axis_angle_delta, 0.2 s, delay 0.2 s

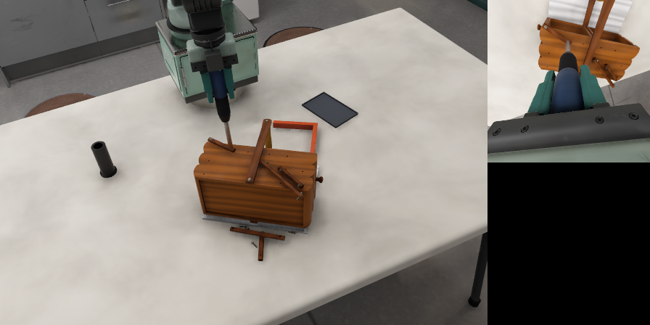R 451 -112 325, 10 2 -99, 23 97 4, 34. Camera 1240 -337 920, -67 22 -70, 39 92 -8

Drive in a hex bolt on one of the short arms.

position: -0.3 -0.2 -0.1; rotation: 0.01 -0.24 -0.97 5.0; gripper: 0.0
